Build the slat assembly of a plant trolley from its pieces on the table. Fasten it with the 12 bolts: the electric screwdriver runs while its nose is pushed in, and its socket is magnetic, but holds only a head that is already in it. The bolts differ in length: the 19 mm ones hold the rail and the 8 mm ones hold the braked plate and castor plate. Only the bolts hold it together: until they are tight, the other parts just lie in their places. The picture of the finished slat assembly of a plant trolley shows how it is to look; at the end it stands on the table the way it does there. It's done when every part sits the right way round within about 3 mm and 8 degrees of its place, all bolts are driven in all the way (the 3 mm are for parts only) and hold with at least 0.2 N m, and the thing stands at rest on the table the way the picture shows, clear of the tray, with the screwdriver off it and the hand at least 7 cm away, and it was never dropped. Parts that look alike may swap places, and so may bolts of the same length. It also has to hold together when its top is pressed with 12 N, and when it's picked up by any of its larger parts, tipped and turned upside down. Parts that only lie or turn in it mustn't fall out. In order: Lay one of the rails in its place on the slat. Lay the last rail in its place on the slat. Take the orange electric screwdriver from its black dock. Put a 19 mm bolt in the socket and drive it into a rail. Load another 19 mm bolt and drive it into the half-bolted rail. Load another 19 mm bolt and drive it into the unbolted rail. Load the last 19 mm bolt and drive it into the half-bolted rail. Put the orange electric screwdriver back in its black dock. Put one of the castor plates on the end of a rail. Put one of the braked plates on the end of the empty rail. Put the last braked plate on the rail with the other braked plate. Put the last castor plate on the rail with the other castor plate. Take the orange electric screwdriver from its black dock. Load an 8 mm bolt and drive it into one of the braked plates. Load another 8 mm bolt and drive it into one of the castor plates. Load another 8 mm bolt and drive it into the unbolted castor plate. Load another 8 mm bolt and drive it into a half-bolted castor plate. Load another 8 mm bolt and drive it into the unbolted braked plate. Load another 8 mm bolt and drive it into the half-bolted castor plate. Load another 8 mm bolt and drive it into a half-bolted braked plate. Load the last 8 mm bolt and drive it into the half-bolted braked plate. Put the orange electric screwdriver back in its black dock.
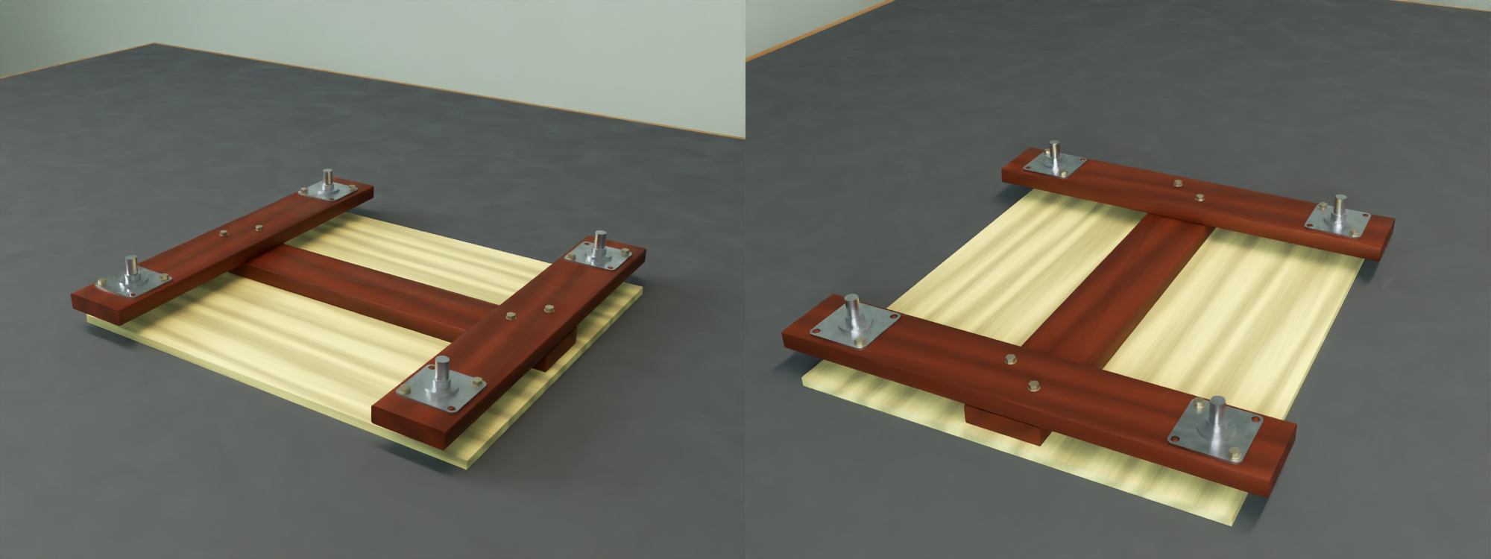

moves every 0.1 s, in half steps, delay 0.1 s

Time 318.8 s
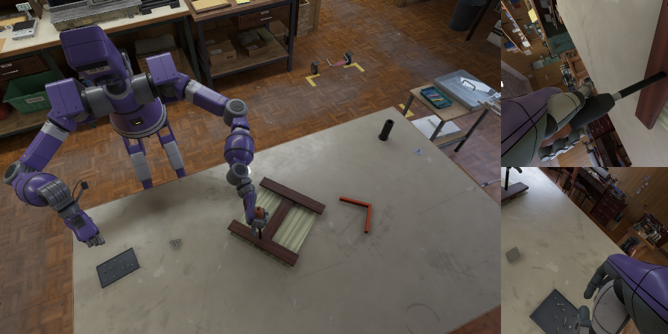C553 R356738356499600500566501425005t517533607i518562608m506544574r490541566e277712408 L510736364587532464541491591000t565404578i522469575m505473567r489474563e475705477

L499496503
hold
hold
hold
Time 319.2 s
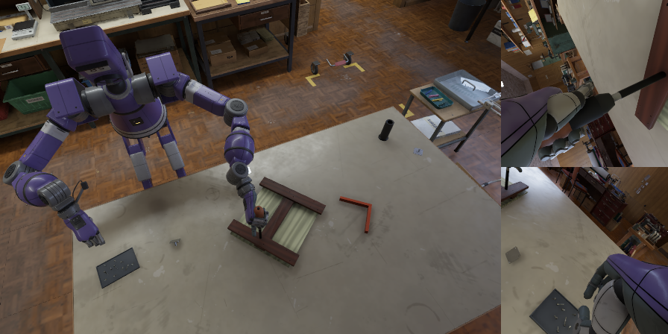C553 R356738356499600500566501425005t517533607i518562608m506544574r490541566e277712408 L510735365587532464541491591000t565404578i522469575m506473567r489474563e476705477

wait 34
L500498500
L500500500
L498500501
L498502501
hold
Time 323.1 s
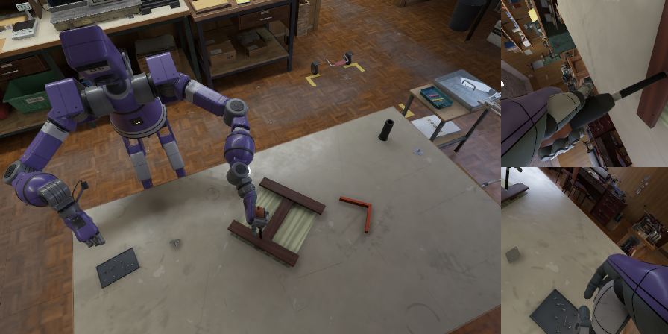C553 R356738357499600500566501425005t517533607i518562608m506544574r490541566e277712408 L510735365587532464541491591000t565404578i522469575m505473567r489474563e475705477

L500504500
hold
L498502501
L498502501
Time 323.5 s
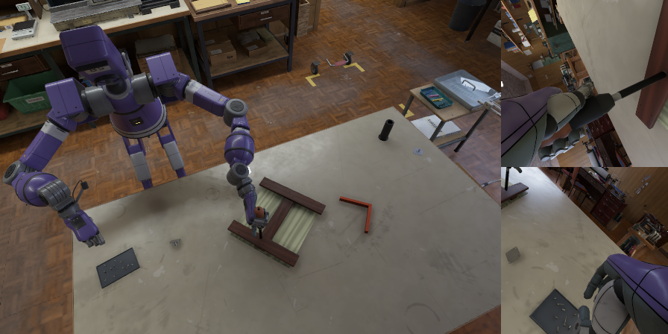C553 R356738357499600500566501425005t517533607i518562608m506544574r490541566e277712409 L510736365587533464541491591000t565404578i522469575m505473567r489474563e475705477

L498504501
hold
L500504500
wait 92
L500502500
L500500500
L500498500
hold
L498496501
hold
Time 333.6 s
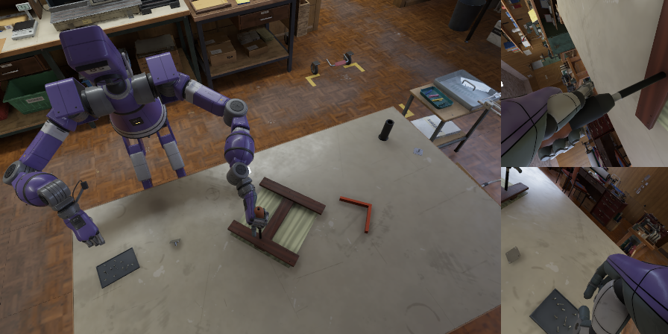C553 R356738357499600500566501425005t517533607i518562608m506544574r490541566e277712409 L510736365587533464541491591000t565404578i522469575m505473567r489474563e475705477

L500496500
hold
L500496500
R500500500
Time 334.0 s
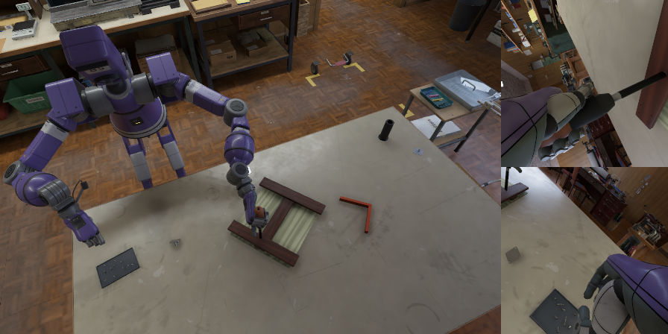C553 R356738357499600500566501425005t517533607i518562608m506544574r490541566e277712408 L510736365587533464541491591000t565404578i522469575m505473567r489474563e475705477

L500496500
L500496500
hold
L498496501
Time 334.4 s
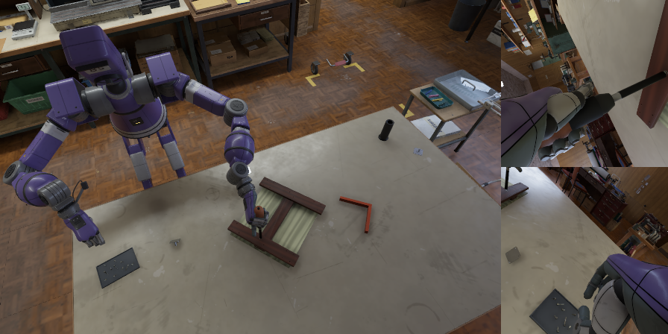C553 R356738356499600500566501425005t517533607i518562608m506544574r490541566e277712408 L510735365587533464541491591000t565404578i522469575m505473567r489474563e476705477

hold
hold
L500498500
hold
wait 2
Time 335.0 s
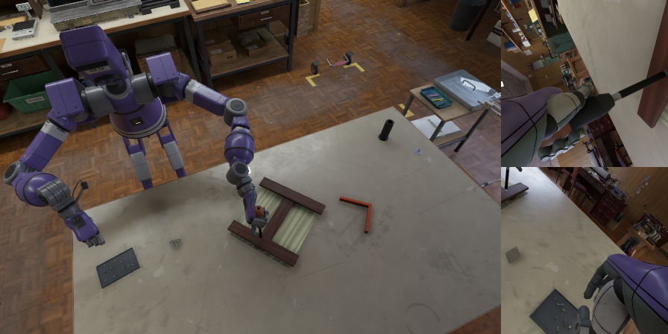C553 R356738356499600500566501425005t517533607i518562608m506544574r490541566e277712408 L510735365587533464541491591000t565404578i522469575m505473567r489474563e476705477

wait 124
L498494501
L498486501
L498470501
L499450503
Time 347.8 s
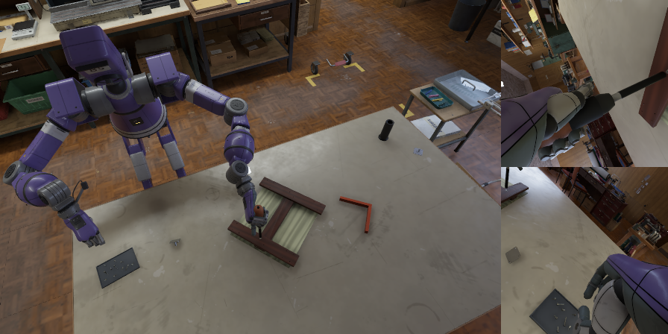C553 R356738356499600500566501425005t517533607i518562608m506544574r490541566e277712408 L510733365587533464541491591000t565404578i522469575m505473567r489474563e476704477

L490430503501502502500
L471420504501506502500
L444422505498510501500e512462514
L422444511500512500500
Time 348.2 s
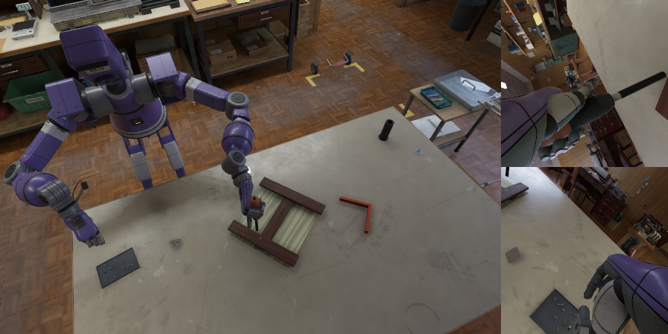C553 R356738356499600500566501425005t517533607i518562608m506544574r490541566e277712408 L505718365586533461544491589000t565404578i522469575m505473567r489474563e478698479

L406464515501516502500
L398476517501516502500
L394480517501518502500
L397480518501518502500
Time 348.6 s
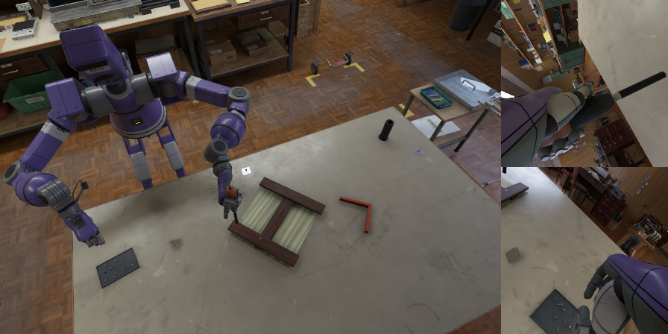C553 R356738357499600501566501425005t517533607i518562608m506544574r490541566e277712408 L485711368581533451554491584000t565404578i522469575m505473567r489474563e480694482

L399478519500516500500
L399480519500516500500e498490492
L405482516501516502500
L416484512501514502500
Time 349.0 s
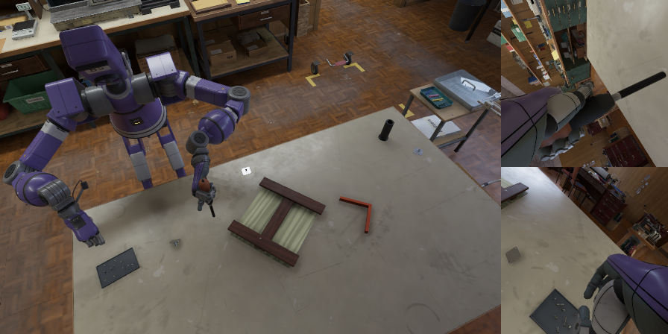C553 R356737356499600500566501425005t517533607i518562608m506544574r490541566e277712408 L463706372574532441564491576000t565404578i522469575m505473567r489474563e480694482

L430488509501512502500
L443488507501510502500
L460488505503506501500
L475492504501504502500
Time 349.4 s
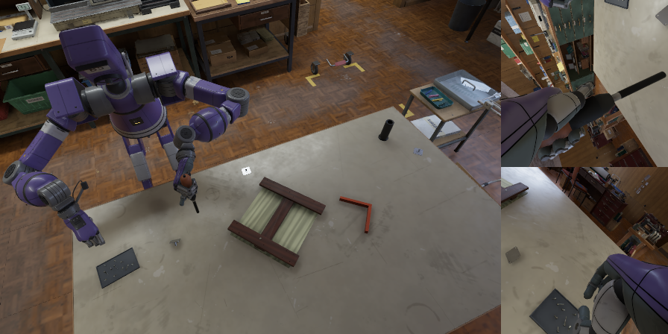C553 R356738357499600500566501425005t517533607i518562608m506544574r490541566e277712409 L449704374569533435570491571000t565404578i522469575m505473567r489474563e479693479

L488496502500502500500
hold
L498498501
hold
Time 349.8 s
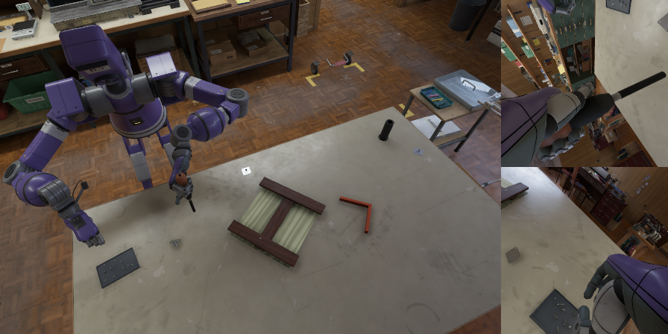C553 R356738356499600500566501425005t517533607i518562608m506544574r490541566e277712409 L446703374568532435571491570000t565404578i522469575m505473567r489474563e478693478

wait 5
B508503500
B520507500
B528510500
B525509500
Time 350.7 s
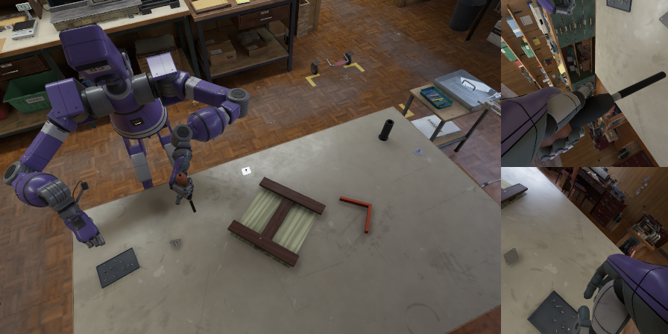C553 R357737356499600500566500425005t517533607i518562608m506544574r490541566e280712406 L447702373568532434571491570000t565404578i522469575m505473567r489474563e481693475

B513505500
hold
hold
hold
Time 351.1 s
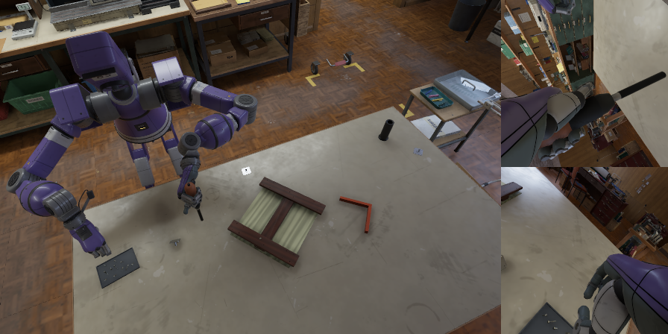C553 R364738348499600501566501425005t517533607i518562608m506544574r490541566e285712400 L454703366568533435571491570000t565404578i522469575m505473567r489474563e486693469

hold
hold
hold
hold
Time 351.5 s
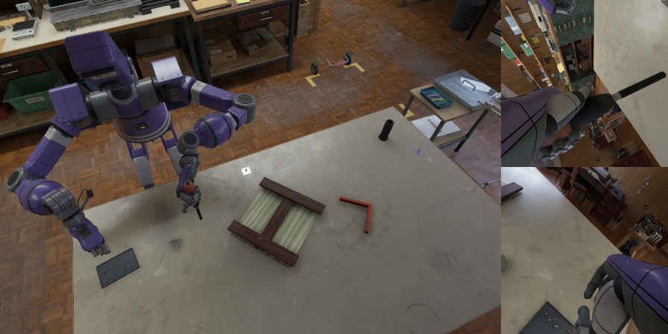C553 R363738348499600501566501425005t517533607i518562608m506544574r490541566e284712401 L454703366568533435571491570000t565404578i522469575m505473567r489474563e485693470

hold
hold
hold
hold
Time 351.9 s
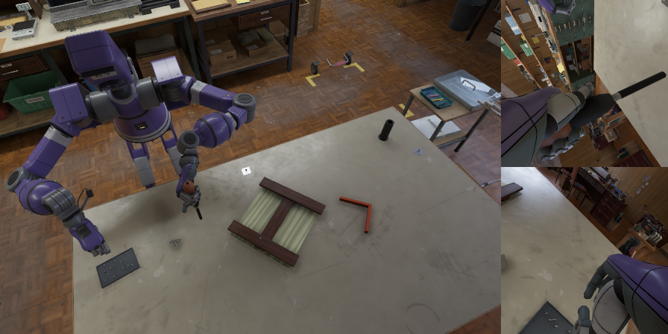C553 R363738348499600500566501425005t517533607i518562608m506544574r490541566e284712400 L453703366568532435571491570000t565404578i522469575m505473567r489474563e485693470

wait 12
R500504500500498500500
R501510497502496499500
R501520493503492496500
R502530490504484495500
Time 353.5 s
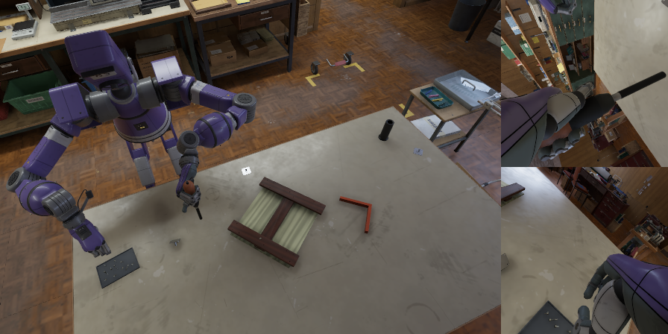C553 R363739348500600501568501427005t517533607i518562608m506544574r490541566e284712401 L453703366568532435571491570000t565404578i522469575m505473567r489474563e485693470

R501540486506476495500
R502548483508470494500
R503552480508468494500
R503556480510468493500
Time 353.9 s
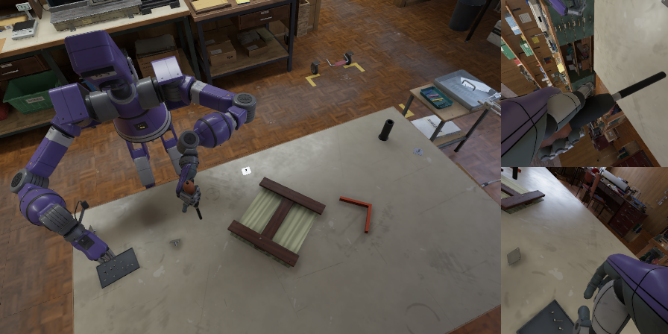C553 R364747346503600506579502438005t517533607i518562608m506544574r490541566e285715401 L453703366568533435571491570000t565404578i522469575m505473567r489474563e485693470

R503556480510468493500
R503558480510466493500
R503552480509470495500
R504548482507474496500
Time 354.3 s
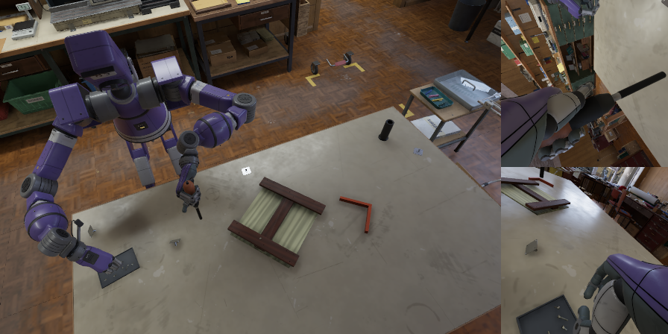C553 R365760341506599516593501462005t517533607i518562608m506544574r490541566e293719399 L453703366568533435571491570000t565404578i522469575m505473567r489474563e485693470

R504540486505478497500
R503534489504482498500
R501526493504488500500
R502518495503494501500
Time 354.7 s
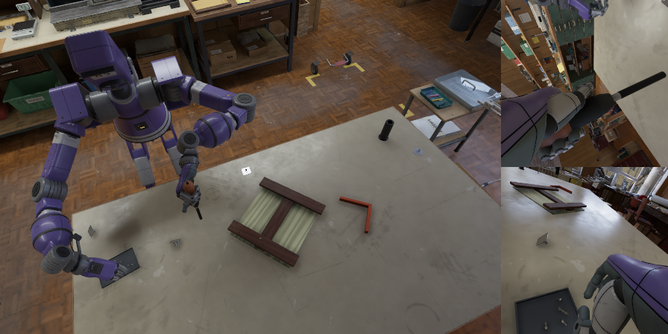C553 R365768339505598521597500475005t517533607i518562608m506544574r490541566e303720396 L453703366568533435571491570000t565404578i522469575m505473567r489474563e485693470

R501510497500498500500
hold
hold
R500500500
hold
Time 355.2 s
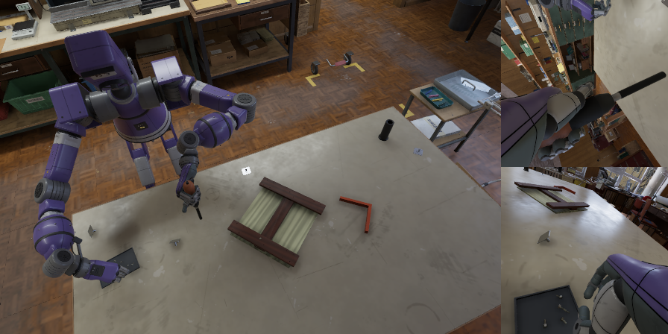C553 R366770338505597522598500478005t517533607i518562608m506544574r490541566e306720395 L453703366568532435571491570000t565404578i522469575m505473567r489474563e485693470

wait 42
Ri500499500
Rt500503497i499499505
Rt501507490i499492512
Rt502510481i499490515
Rt503509479i500488510
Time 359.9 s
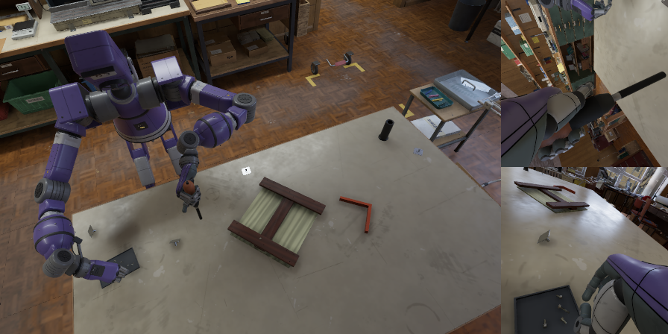C553 R366770338505597522598500478000t518537601i517559618m506544574r490541566e306720395 L453703366568532435571491570000t565404578i522469575m505473567r489474563e485693470

Rt502505487
Rt501502492
Rt501500496
hold
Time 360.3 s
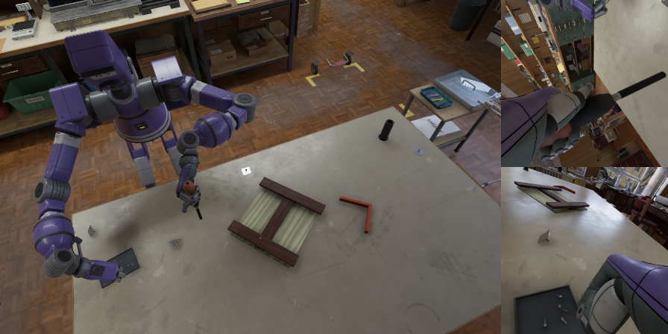C553 R366770338505597522598500478000t520544583i517549625m506544574r490541566e306720395 L453703366568532435571491570000t565404578i522469575m505473567r489474563e485693470

Ri500499500
Rt500500499
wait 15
R497502504
R497504511
R495508521
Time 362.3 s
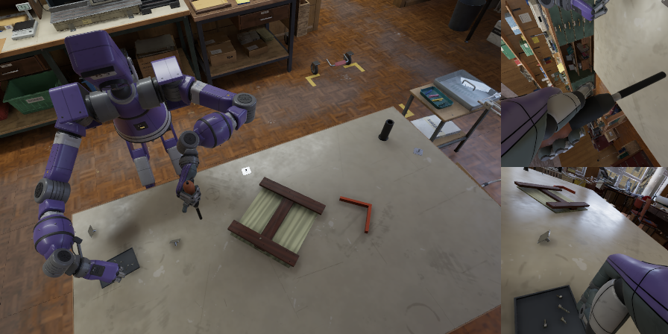C553 R366770338504597522598500478000t521544580i517548624m506544574r490541566e306720395 L454703366568532435571491570000t565404578i522469575m505473567r489474563e485693470

R491512530
R491514530
R493514522
R498514513
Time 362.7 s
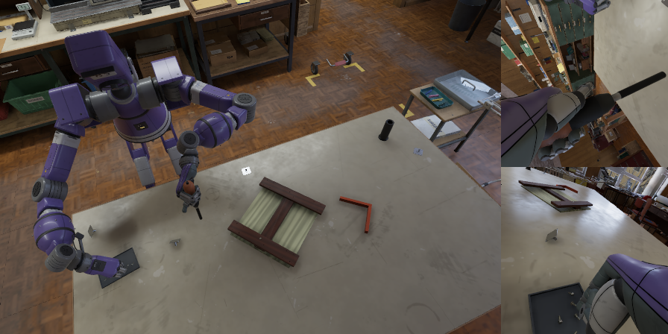C553 R364773344504598522598500478000t521544580i517548624m506544574r490541566e300723398 L453703366568532435571491570000t565404578i522469575m505473567r489474563e485693470

R501514506
R501512502
R499510498
R497506495
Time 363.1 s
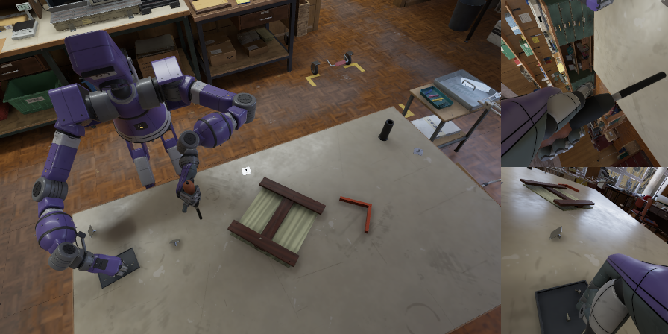C553 R364776345505597522598500478000t521544580i517548624m506544574r490541566e300725400 L454703366568532435571491570000t565404578i522469575m505473567r489474563e485693470

R496502493
R496500493
R496500493
R495500491
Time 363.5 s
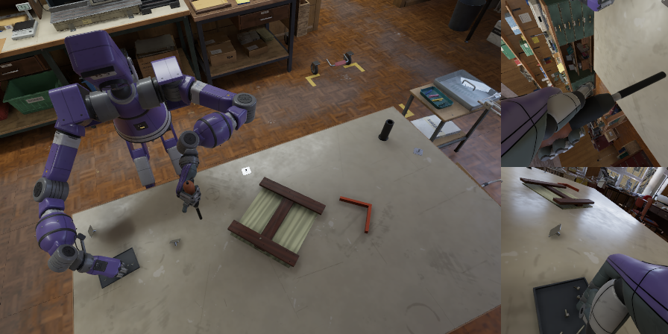C553 R363777344505597522598500478000t521544580i517548624m506544574r490541566e301724399 L453703366568532435571491570000t565404578i522469575m505473567r489474563e485693470

R495500491
R496498493
R498500496
R499498498
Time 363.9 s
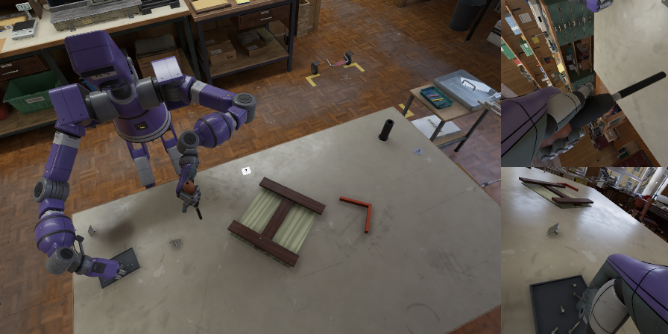C553 R362776342505597522598500478000t521544580i517548624m506544574r490541566e302724399 L453703366568532435571491570000t565404578i522469575m505473567r489474563e485693470

R501490502
R502484504
R502484504
R504486498500498500500
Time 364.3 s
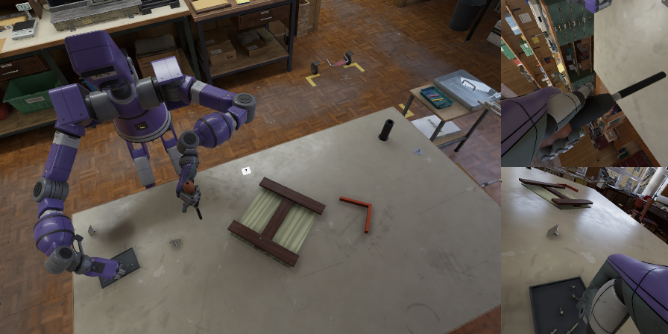C553 R362775343505597522598500478000t521544580i517548624m506544574r490541566e301723398 L453703366568532435571491570000t565404578i522469575m505473567r489474563e485693470

R504488491500496500500
R510490481500492500500
R516488474500488500500
R516488476501488502500
